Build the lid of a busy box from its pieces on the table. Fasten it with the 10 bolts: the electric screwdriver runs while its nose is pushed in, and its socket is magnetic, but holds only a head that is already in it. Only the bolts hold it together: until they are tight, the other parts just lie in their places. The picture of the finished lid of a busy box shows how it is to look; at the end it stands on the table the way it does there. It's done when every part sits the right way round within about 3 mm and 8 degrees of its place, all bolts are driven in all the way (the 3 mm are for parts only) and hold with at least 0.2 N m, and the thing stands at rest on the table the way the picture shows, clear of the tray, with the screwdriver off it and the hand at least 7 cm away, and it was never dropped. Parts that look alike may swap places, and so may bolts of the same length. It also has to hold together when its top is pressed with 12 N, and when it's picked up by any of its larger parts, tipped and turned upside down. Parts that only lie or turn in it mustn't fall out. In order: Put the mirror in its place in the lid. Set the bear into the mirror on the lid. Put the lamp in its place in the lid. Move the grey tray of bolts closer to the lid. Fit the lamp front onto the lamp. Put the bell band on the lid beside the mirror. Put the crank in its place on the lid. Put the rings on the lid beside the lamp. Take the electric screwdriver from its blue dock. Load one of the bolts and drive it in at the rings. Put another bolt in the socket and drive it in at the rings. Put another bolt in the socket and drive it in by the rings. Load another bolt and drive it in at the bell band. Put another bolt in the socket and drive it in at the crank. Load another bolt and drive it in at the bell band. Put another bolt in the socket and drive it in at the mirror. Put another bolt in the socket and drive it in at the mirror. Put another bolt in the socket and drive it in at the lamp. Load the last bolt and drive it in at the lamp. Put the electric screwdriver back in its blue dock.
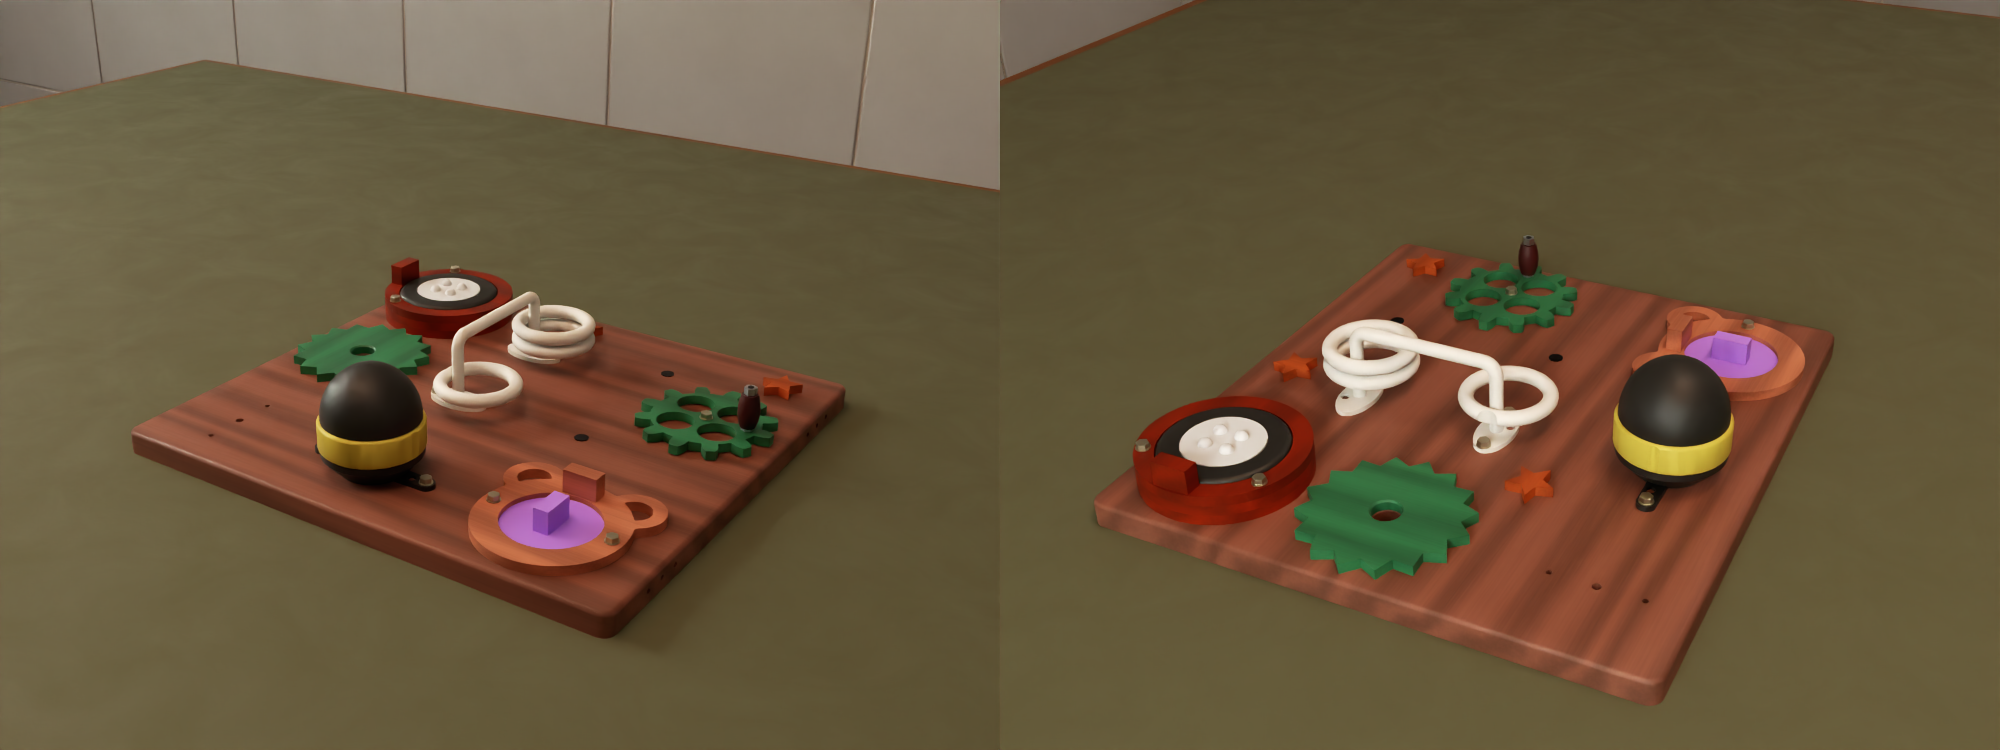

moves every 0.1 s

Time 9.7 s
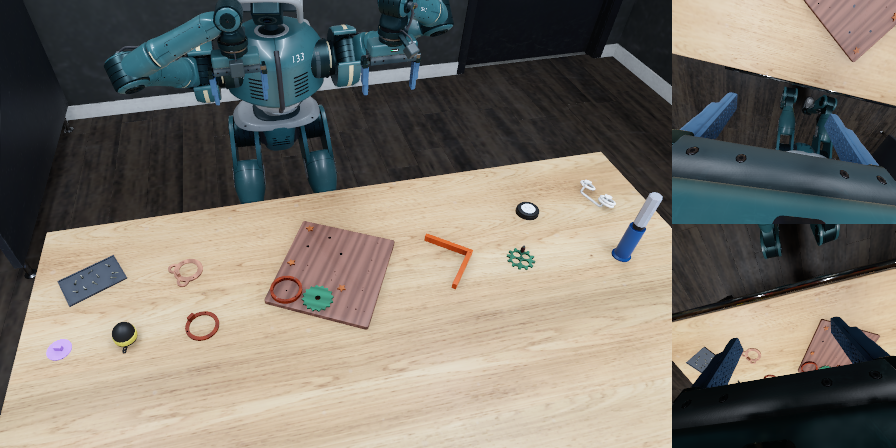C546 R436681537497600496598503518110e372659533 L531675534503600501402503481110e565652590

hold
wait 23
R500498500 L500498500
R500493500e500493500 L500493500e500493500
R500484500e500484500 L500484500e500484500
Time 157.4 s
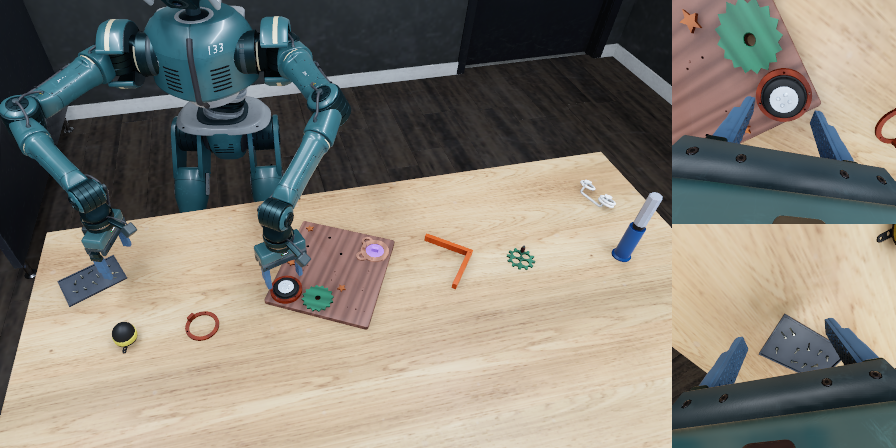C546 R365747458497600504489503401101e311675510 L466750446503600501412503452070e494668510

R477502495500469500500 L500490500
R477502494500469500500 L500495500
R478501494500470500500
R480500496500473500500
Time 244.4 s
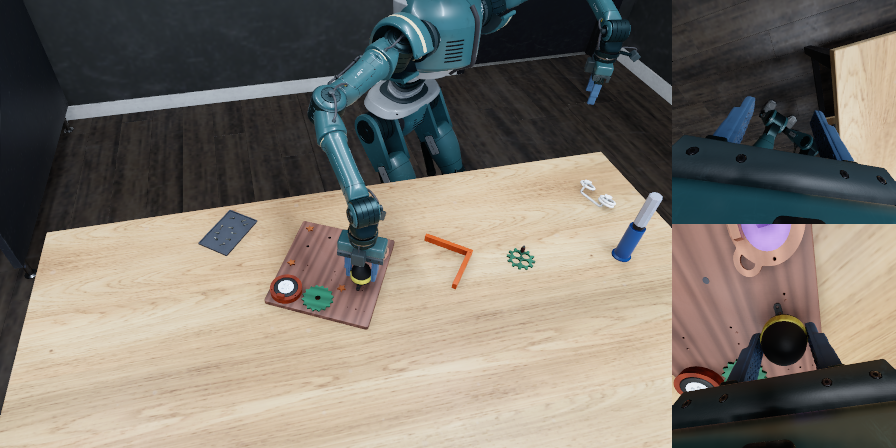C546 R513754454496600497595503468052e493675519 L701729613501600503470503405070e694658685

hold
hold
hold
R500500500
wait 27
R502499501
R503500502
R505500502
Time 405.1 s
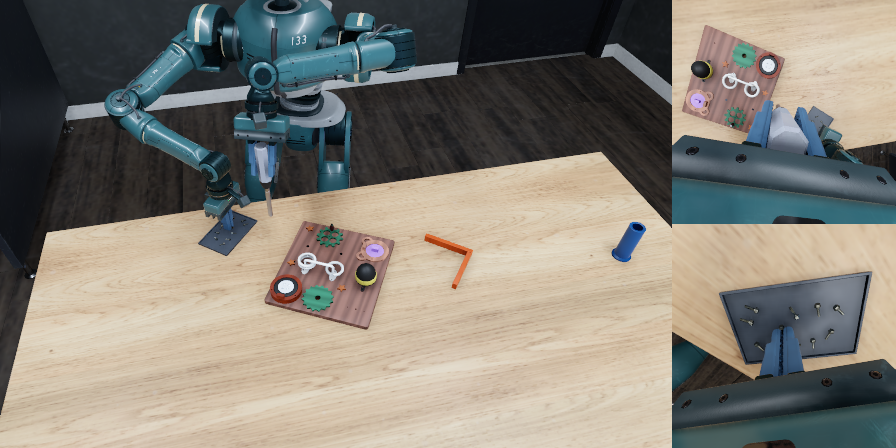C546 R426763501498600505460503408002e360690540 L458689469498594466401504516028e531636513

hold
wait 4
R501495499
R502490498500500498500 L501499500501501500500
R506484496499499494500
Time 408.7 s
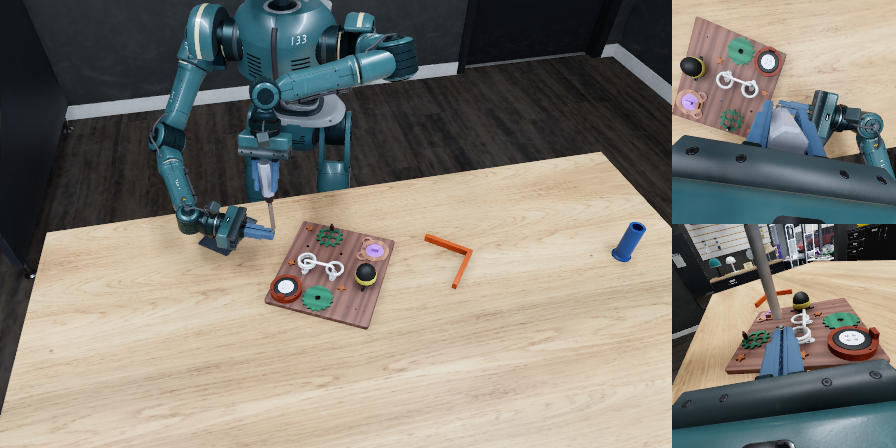C546 R460735473598513488487503401002e377722550 L459700469498594466401504516028e532640511

hold
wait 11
L500499500
L499498499
L499499499
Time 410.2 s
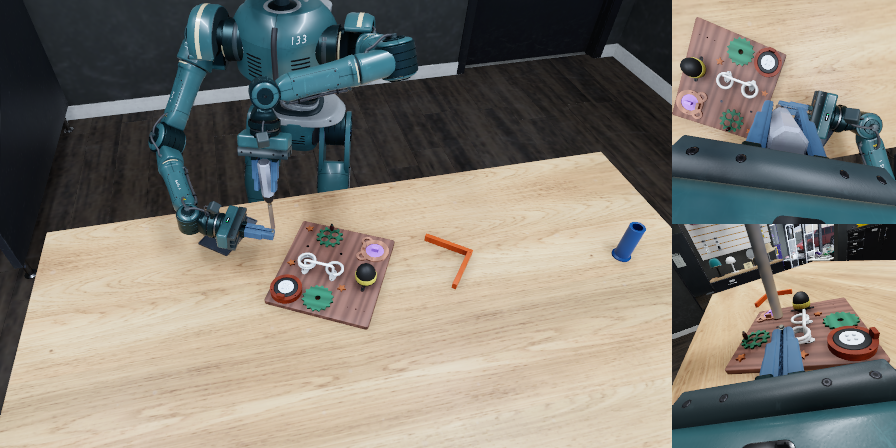C546 R460735473598513488487503401002e377722550 L458700469498594466401504516028e531640511

L499501500
L499502500
L500503500
L500504500
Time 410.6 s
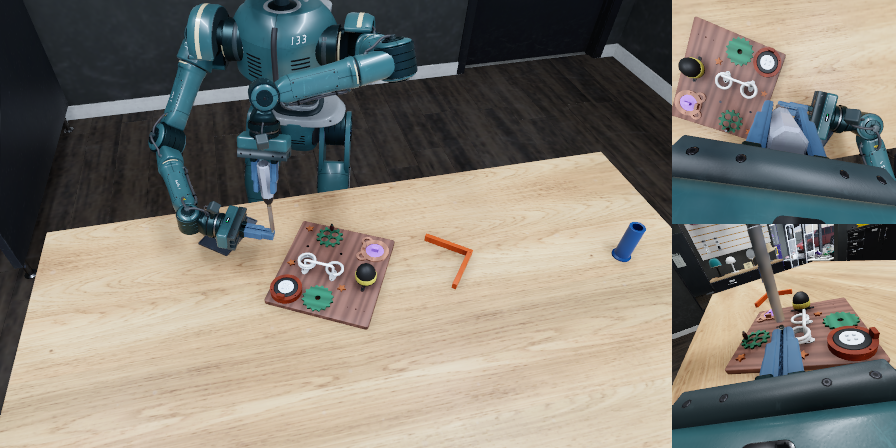C546 R460735473598513488487503401002e377722550 L458701469498594466401504517028e531640511

L500505500
L500506500
L500506501
L500505501
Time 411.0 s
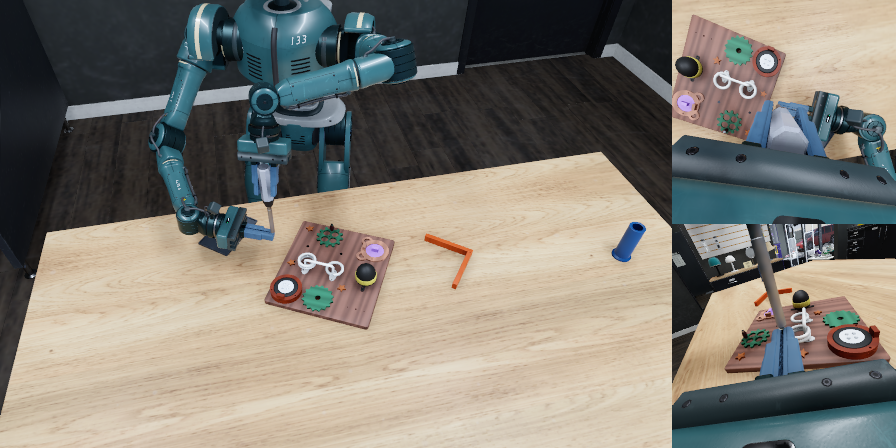C546 R460736473598514488487503401002e377722550 L458703469498594466401504516028e531641510

L500505500
L500505500
hold
L500504501
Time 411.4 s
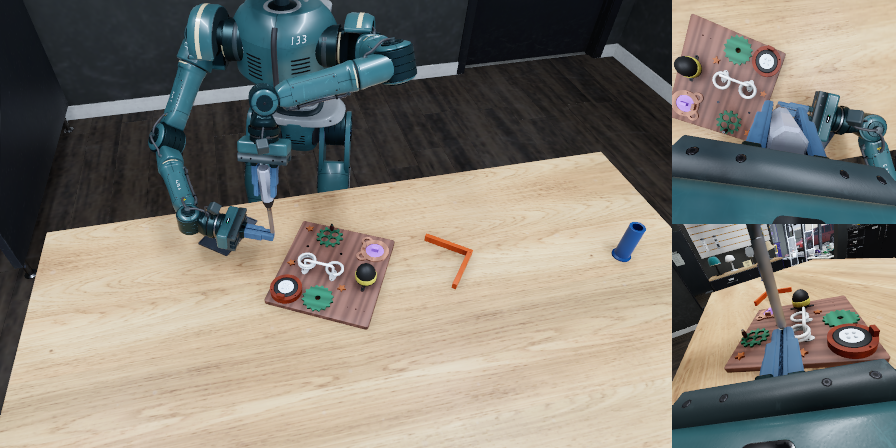C546 R460736473598514488487503401002e377722550 L458704469498594466401503516028e531642510

L500503501
L500500500
L500499500
hold
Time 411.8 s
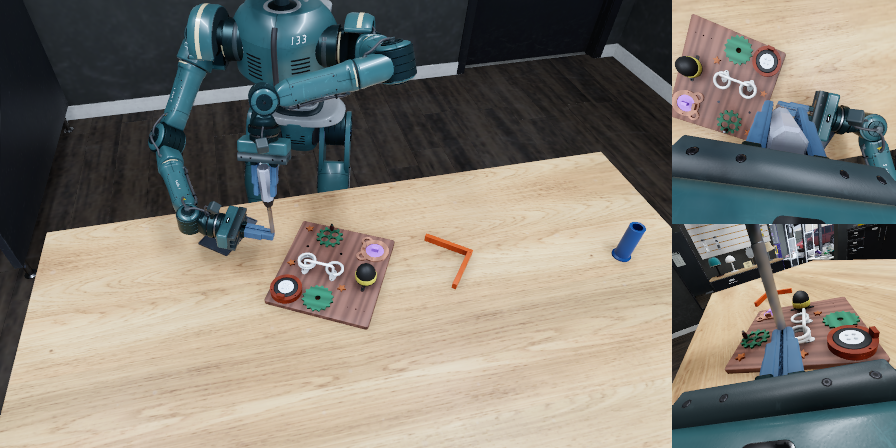C546 R460735473598514488487503401002e377722550 L458704469498594466401504516028e531641510

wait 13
L501500500
L501498500
L501495500
L500494500
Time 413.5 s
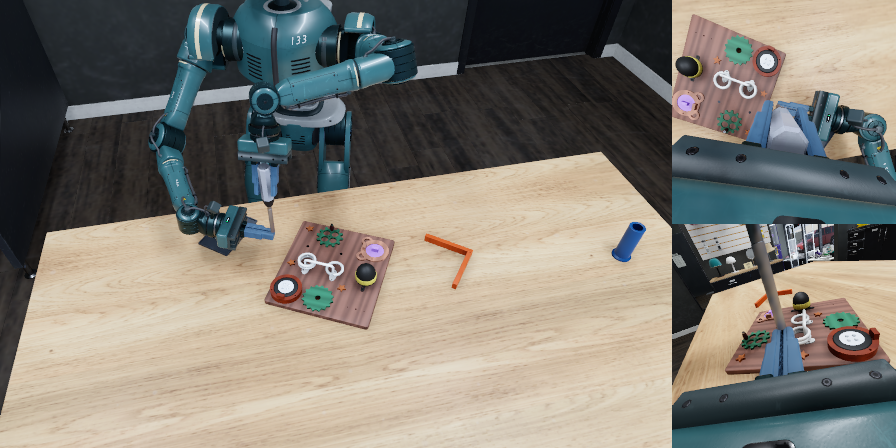C546 R460735473598513488487503401002e377722550 L458703469498594466401504517028e531641510

L500494500
L500494500
hold
hold
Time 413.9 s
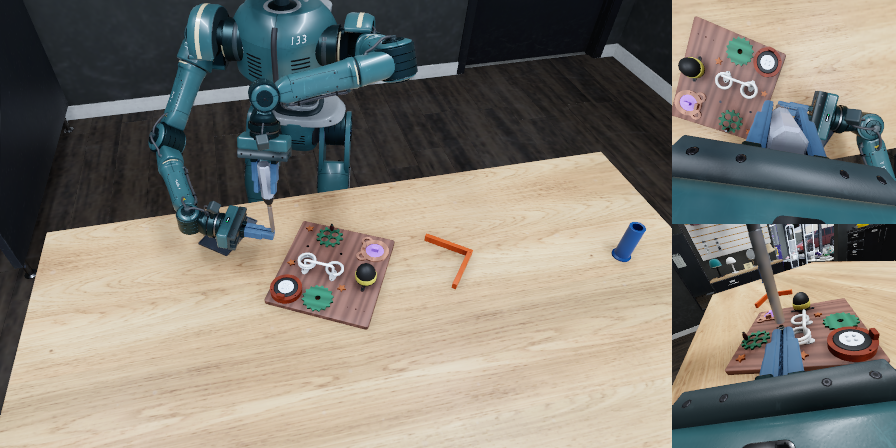C546 R460735473598513488487503401002e377722550 L458701469498594466401504516028e531641511

L499500500
L500501500
L500503501
L500504501
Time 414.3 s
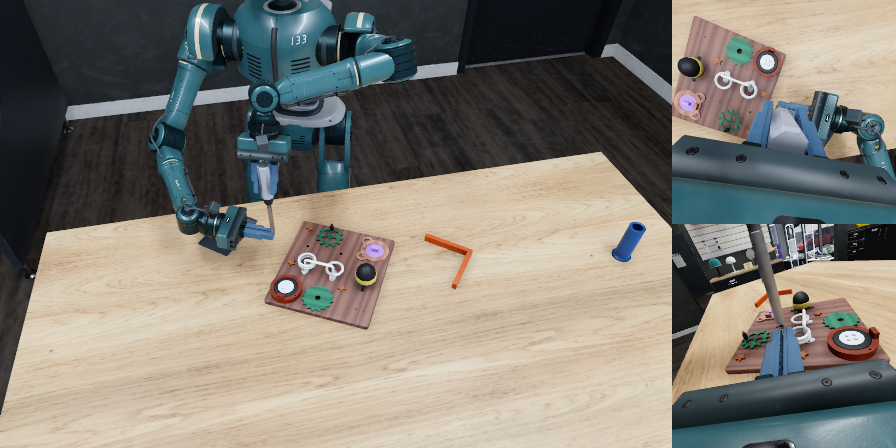C546 R460735473598513488487503401002e377722550 L458702469498594466401504516028e531641511

L500504501
L500505500
L500505500
L500505500
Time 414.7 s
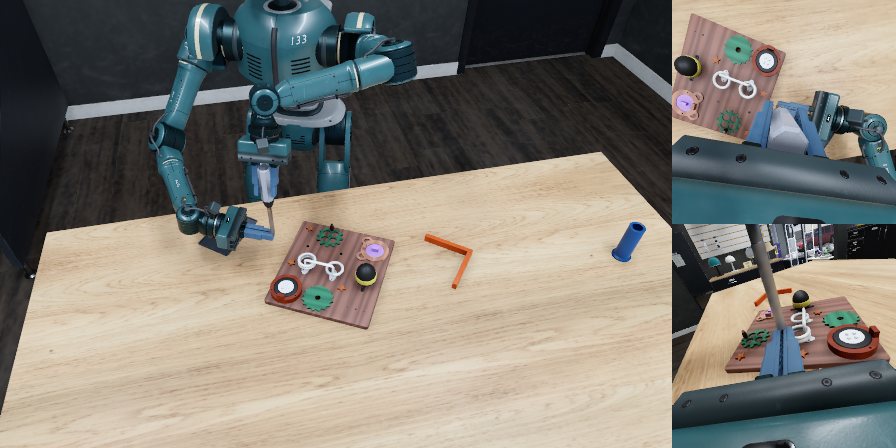C546 R460736473598514488487503401002e377722550 L458704469498594466401503516028e531642510

hold
L501504500
hold
hold
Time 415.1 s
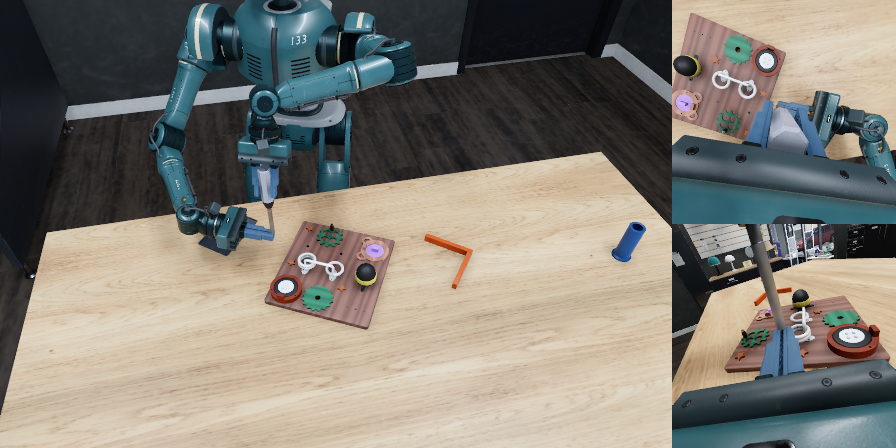C546 R460736473598514488487503401002e377722550 L458705469498594466401503516028e531642510

L500501500
L500499500
L500499500
hold
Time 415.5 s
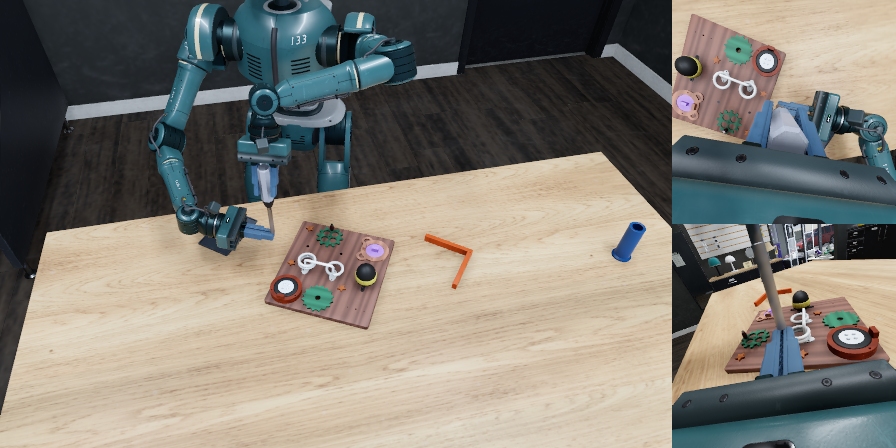C546 R460735473598514488487503401002e377722550 L458704469498594466401504516028e531642510

hold
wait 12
L500500500
L500497500
L500495501
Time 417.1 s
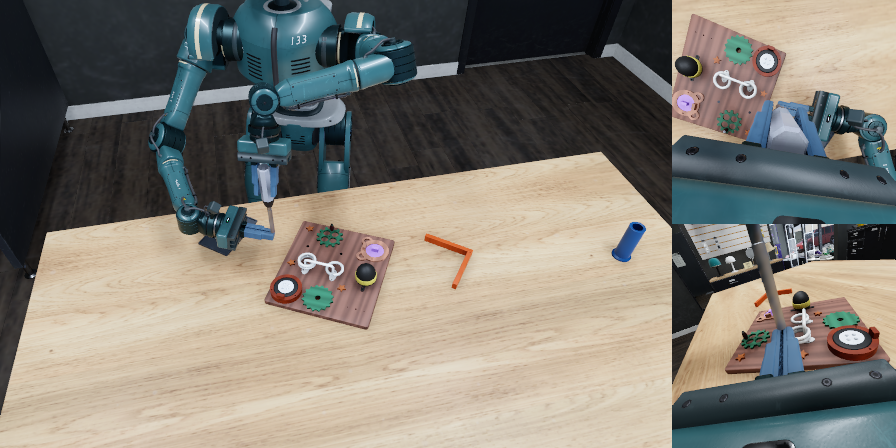C546 R460735473598513488487503401002e377722550 L458703469498594466401504516028e531642510

L500494501
R500501500500500500500 L500494501
hold
hold
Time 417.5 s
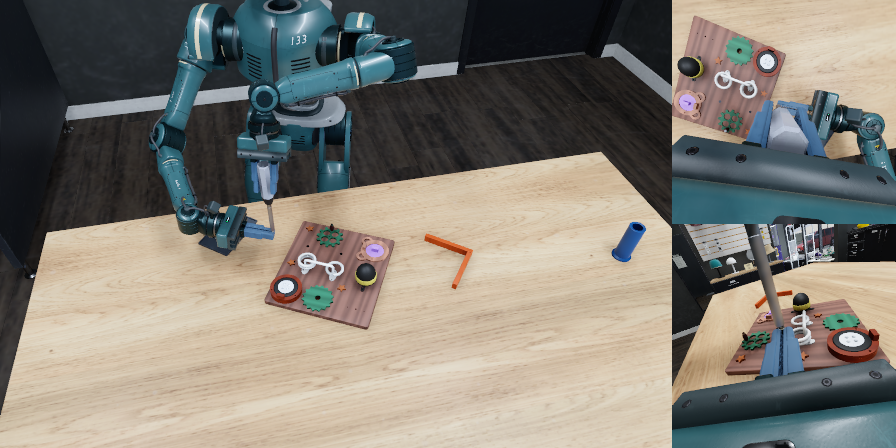C546 R460735473598513488487503401002e377722550 L458702469498594466401504517028e531641511

hold
hold
L501501500
L501503501
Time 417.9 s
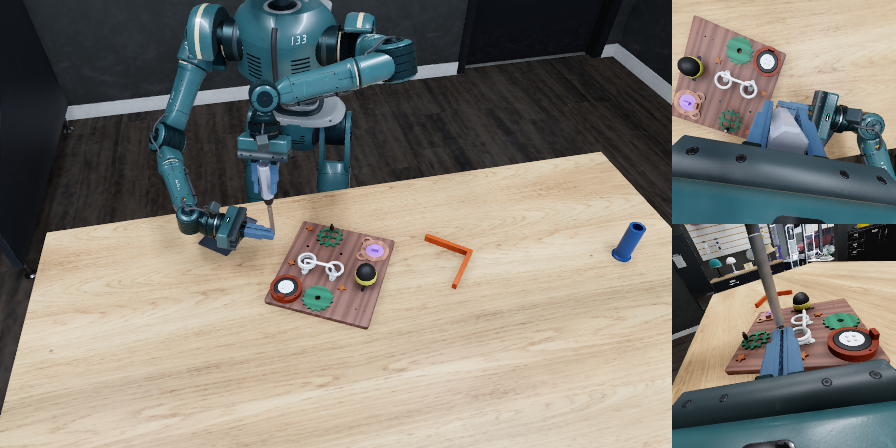C546 R460735473598513488487503401002e377722550 L458702469498594466401504516028e531641511

L501504501
L500505500e499499500
L500506500
R500498500 L500506500
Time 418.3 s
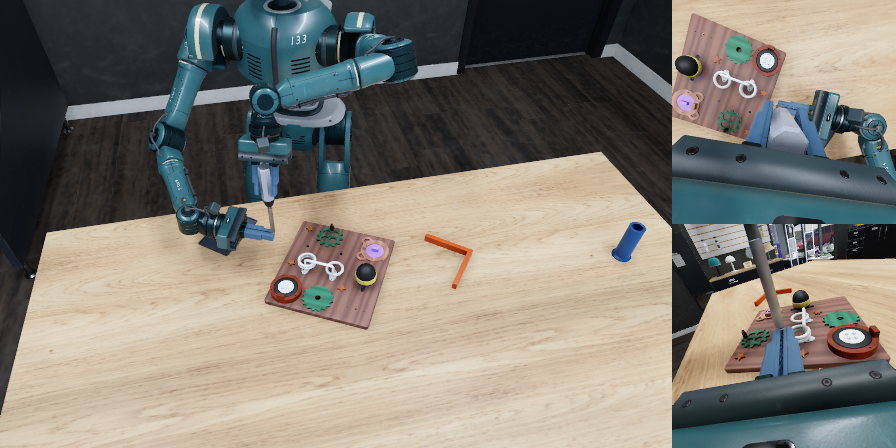C546 R460736473598514488487503401002e377722550 L458704469498594466401503516028e531641511

L500506500
L500505499
hold
hold
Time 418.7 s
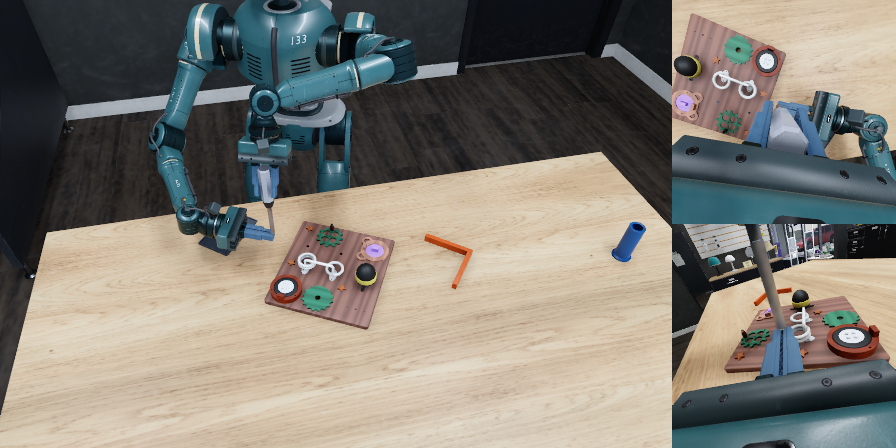C546 R460736473598514488487503401001e377722550 L458704469498594466401503516028e531641510

hold
L501500500
hold
hold
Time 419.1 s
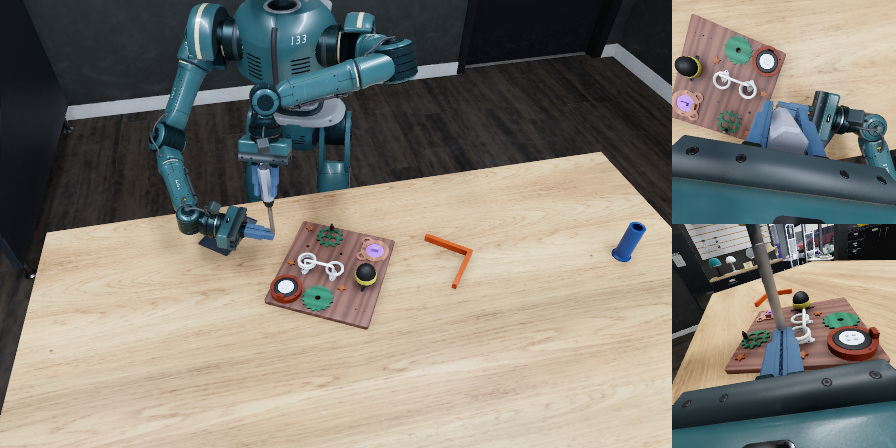C546 R460735473598513488487503401001e377722550 L458704469497594466401503516028e531641510

L501502500
hold
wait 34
R500499500500500500515
R500499500500500500507
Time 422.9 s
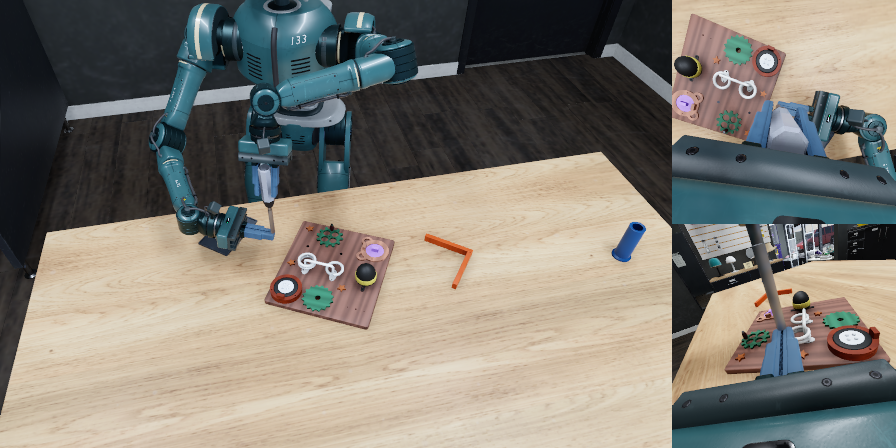C546 R460735473598513488487503401001e377722550 L458704469497594466401503516028e532641510

hold
hold
hold
hold
R498500501
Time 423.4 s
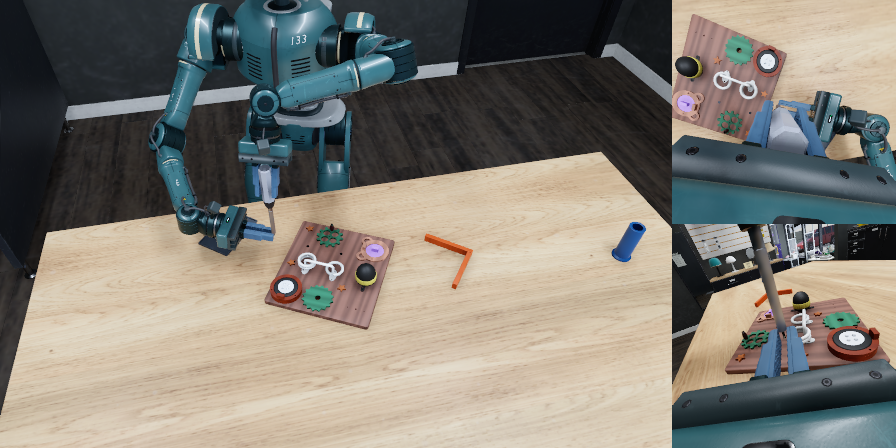C546 R460735473598513488487503401009e377722550 L458704469498594466401504517028e531641510

R495500501 L499497501
R490500502 L500494500
R484500503500500501500 L501491500
R479502507500500505500 L506490498
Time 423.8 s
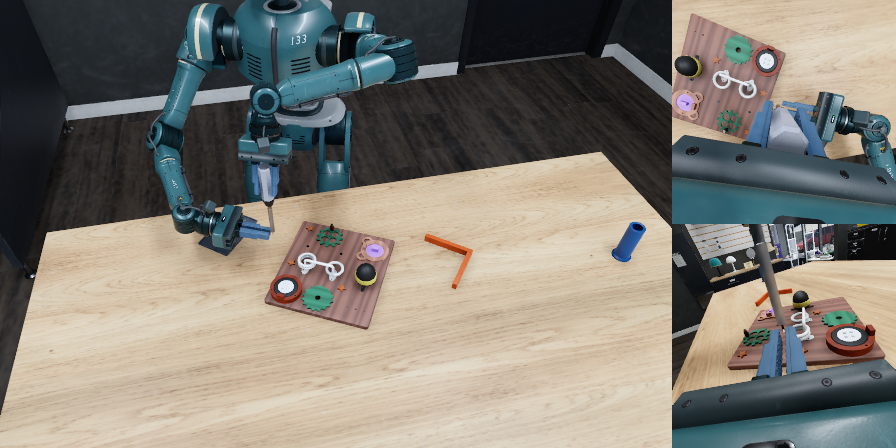C546 R456735474598514488487503401006e374722551 L458703469497594466401503516028e532641511

R478503512501500510500 L511492497
R478506516502499516500 L522497493
R480509520502499522500 L532503490
R482512524502499527500 L539509487
